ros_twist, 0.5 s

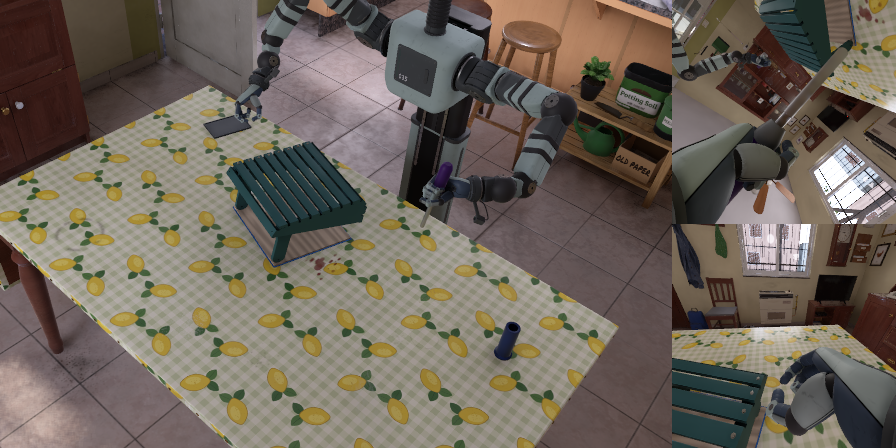R 549 -284 264, 31 62 -72, 86 -51 -7, 3, tips 15 28 90, 15 51 92, 5 37 62, -8 34 55. L 593 369 392, 99 -13 -6, 13 99 -7, 0, tips 29 -53 87, 16 -30 58, 4 -29 58, -8 -27 53. Base. Camera 1698 955 1449, -58 -44 -69, -66 75 7

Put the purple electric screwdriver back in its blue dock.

right_twist: {linear: {x: 0.000, y: 0.001, z: 0.000}, angular: {x: 0.00, y: 0.00, z: 0.00}}
right_gripper: {position: 0.003}
right_thumb: {thumb_x: 0.000, thumb_y: 0.000, thumb_z: 0.000}
right_index: {index_x: 0.000, index_y: 0.000, index_z: 0.000}
right_middle: {middle_x: 0.000, middle_y: 0.000, middle_z: 0.000}
right_ring: {ring_x: 0.000, ring_y: 0.000, ring_z: 0.000}
left_twist: {linear: {x: -0.008, y: 0.233, z: -0.028}, angular: {x: -0.04, y: 0.09, z: 0.60}}
left_gripper: {position: 0.000}
left_thumb: {thumb_x: 0.000, thumb_y: 0.000, thumb_z: 0.000}
left_index: {index_x: 0.000, index_y: 0.000, index_z: 0.000}
left_middle: {middle_x: 0.002, middle_y: 0.000, middle_z: 0.002}
left_ring: {ring_x: 0.000, ring_y: 0.000, ring_z: 0.000}
cmd_vel: {linear: {x: 0.000, y: 0.000}, angular: {z: 0.000}}
